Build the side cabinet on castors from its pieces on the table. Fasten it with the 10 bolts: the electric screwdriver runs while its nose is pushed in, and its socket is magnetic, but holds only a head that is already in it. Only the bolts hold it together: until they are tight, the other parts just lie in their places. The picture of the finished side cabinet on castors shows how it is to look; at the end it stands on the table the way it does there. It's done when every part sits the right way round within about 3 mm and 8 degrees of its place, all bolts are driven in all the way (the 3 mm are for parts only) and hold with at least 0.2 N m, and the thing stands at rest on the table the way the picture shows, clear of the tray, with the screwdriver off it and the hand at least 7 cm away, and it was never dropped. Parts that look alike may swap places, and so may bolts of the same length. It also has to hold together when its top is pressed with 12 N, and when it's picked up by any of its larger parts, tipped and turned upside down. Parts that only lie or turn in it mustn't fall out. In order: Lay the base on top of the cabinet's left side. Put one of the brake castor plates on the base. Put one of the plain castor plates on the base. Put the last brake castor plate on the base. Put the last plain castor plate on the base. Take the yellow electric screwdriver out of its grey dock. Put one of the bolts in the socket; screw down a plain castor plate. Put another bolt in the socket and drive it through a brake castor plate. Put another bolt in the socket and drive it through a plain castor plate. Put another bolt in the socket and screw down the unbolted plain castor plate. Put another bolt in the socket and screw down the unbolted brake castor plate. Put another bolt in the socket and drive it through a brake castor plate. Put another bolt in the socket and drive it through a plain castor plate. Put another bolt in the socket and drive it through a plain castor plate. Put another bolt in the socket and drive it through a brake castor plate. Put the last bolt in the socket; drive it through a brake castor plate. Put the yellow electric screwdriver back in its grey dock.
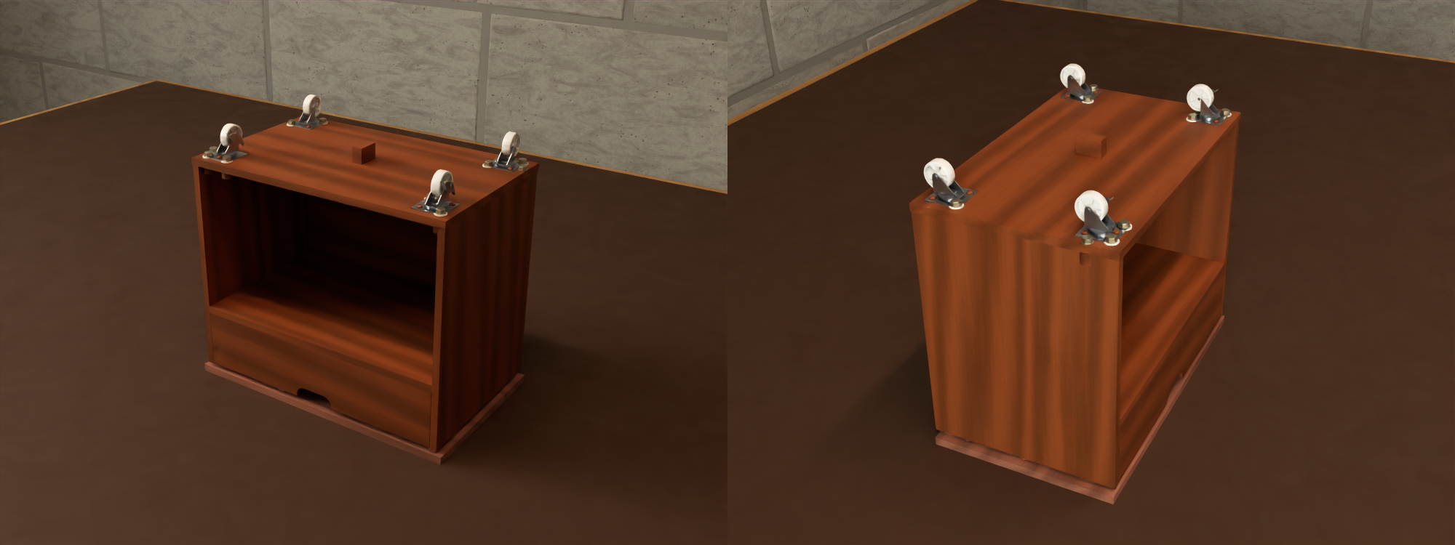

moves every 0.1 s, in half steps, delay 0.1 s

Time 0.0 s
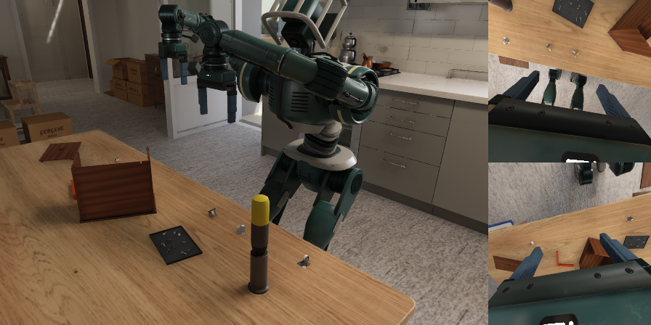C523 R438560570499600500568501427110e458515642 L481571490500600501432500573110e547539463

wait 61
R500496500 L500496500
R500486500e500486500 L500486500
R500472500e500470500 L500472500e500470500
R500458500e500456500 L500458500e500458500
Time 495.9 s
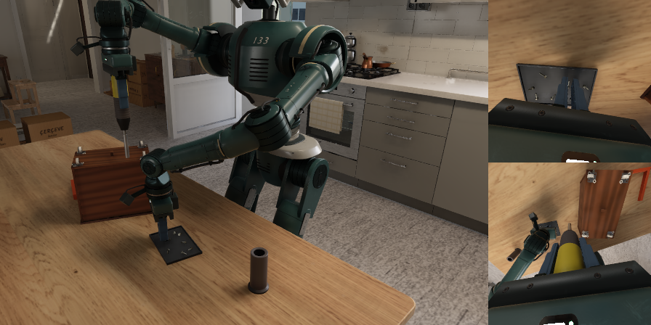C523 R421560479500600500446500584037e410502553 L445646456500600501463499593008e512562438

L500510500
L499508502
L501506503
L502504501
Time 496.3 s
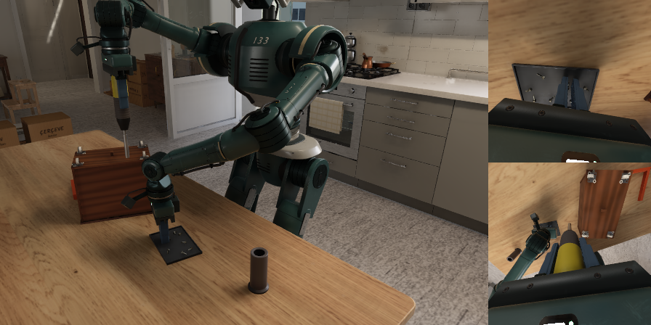C523 R421560479500600500446500584037e410502553 L445648456500600501463499593008e512563438

hold
L500502500501500498492
hold
hold
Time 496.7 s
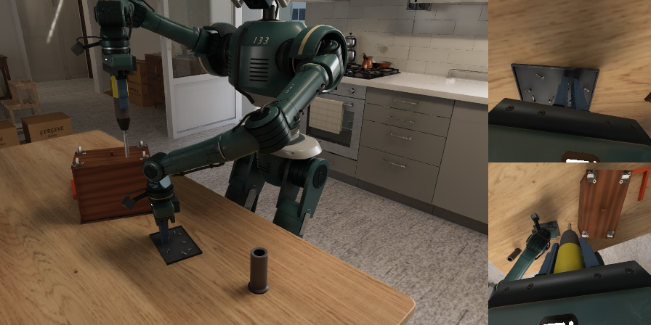C523 R421560479500600500446500584037e410502553 L445648456500600501463499593008e512563439

hold
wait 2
L503502499
hold
hold
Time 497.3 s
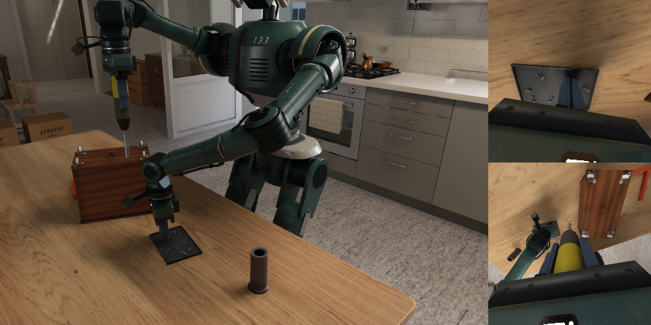C523 R421560479500600500446500584037e410502553 L446648457501600501464499593002e512563439

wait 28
L500496500500498500500
L501486503501494503500
L498470506511484506500
L493458508523468512500
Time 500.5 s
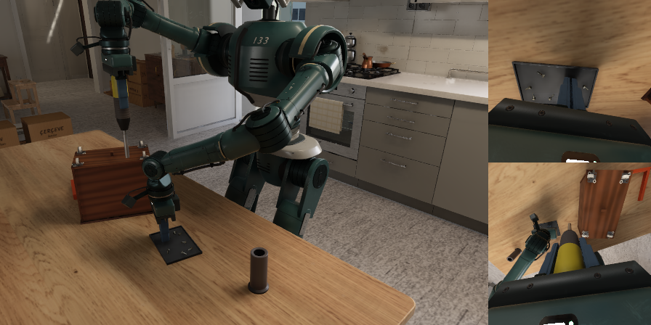C523 R421560479500600500446500584037e410502553 L446646457499600503460497592002e513562438

L485452512535454516500
L480450515544446515500
L473448516549444510500
L466446518552444507500
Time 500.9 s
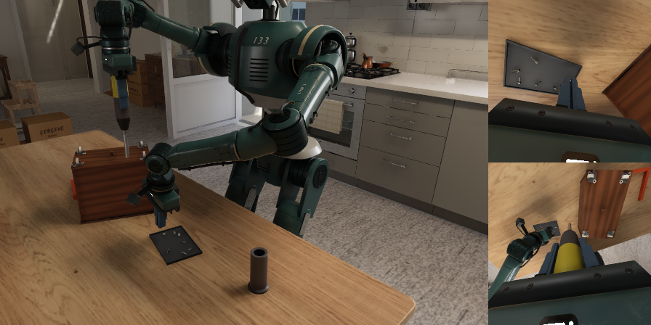C523 R421560479500600500446500584037e410502553 L442635460484595527433470567002e521562433

L465446518554446503500
L466448518555450499500
L466446518559452494500
L466442518562456491500
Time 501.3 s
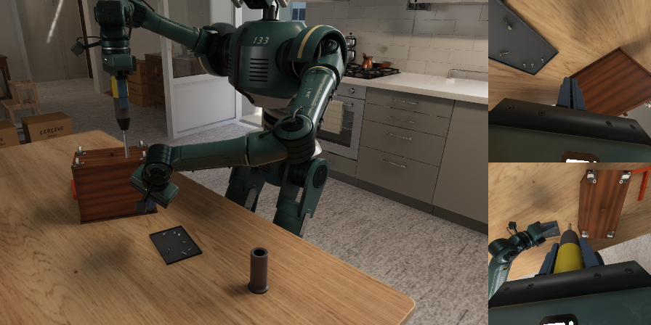C523 R421560479500600500446500584037e410502553 L434624464467578553415451519002e526566433

L466442520563460489500
L467446523564462485500
L466448527566468484500
L465450528569472483500
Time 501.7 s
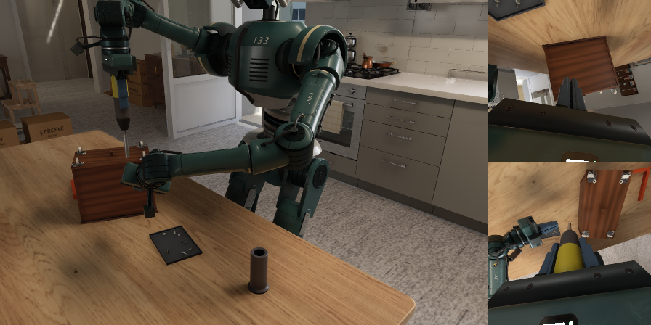C523 R421560479500600500446500584037e410502553 L427611469454551573412464470002e526571435

L466458531566478480500
L470470532557484481500
L475480532542490487500
L480490529521496494500e482506515
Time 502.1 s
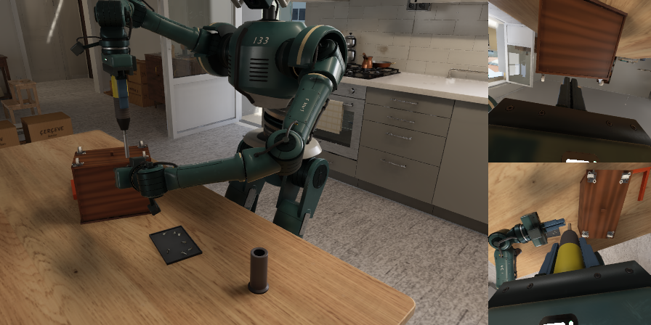C523 R421560479500600500446500584037e410502553 L420603475447521582415496447002e522577441

L485496525
L494500513500500500500
hold
hold
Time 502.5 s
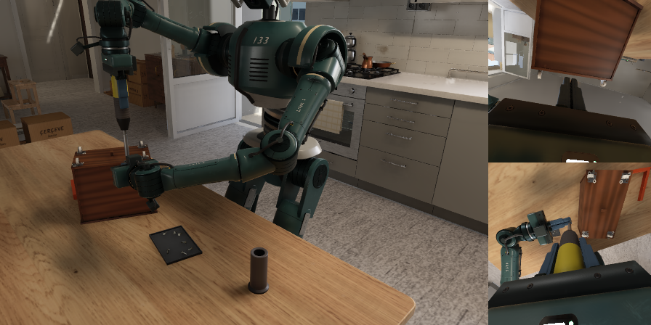C523 R421560479500600500446500584037e410502553 L417602479447517583416501446002e519578444

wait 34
R498498499
R494500500
R492504499
R492506499
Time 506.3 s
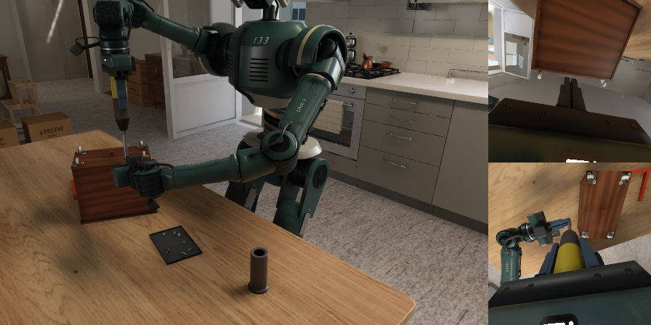C523 R420560479500600500446500584037e410503553 L417602479447517583416500446002e520578444

R494506500
R497506503 L500498500
R499508504
R499508502
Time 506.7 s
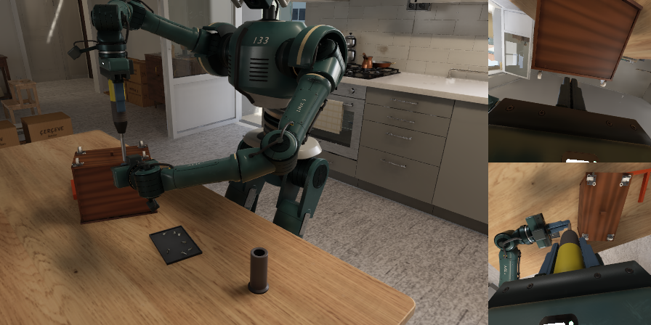C523 R419562479500600500446500584037e409504553 L417602479447517583416500446002e520578444

R499506502
R499508502
R499510502 L500494500
R500508500
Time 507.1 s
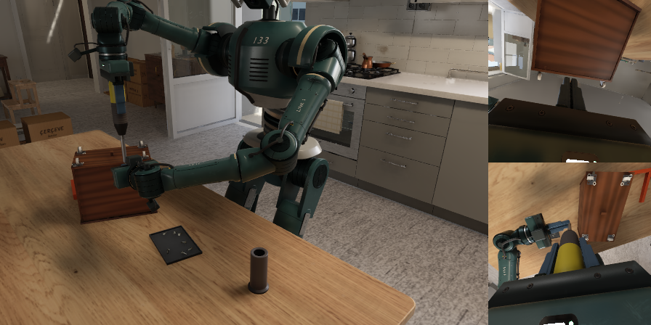C523 R419564479500600499446501584037e409504554 L417603479447518583416501446002e519578444

R500508500
R503510499
R502510501
R502510501
